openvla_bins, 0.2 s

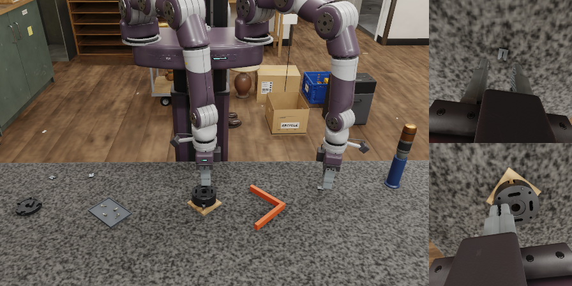R -27 114 1097, 1 85 52, -2 52 -85, 4. L 362 121 1153, 0 85 53, 25 -51 82, 36. Base. Camera 748, 0 -85 -53

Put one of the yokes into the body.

128 126 126 131 128 128 1 128 128 128 128 128 128 98 128 128 128
